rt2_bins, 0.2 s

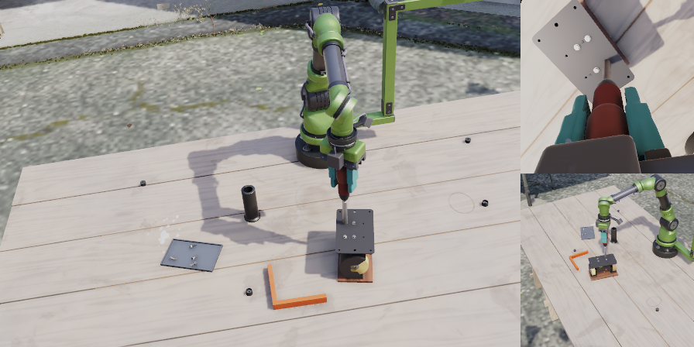R 426 -22 237, 1 0 -100, -64 -76 -1, 35. Camera 1516 -245 1210, -77 2 -64, 11 99 -11

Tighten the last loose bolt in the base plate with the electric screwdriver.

0 128 128 128 128 128 128 188
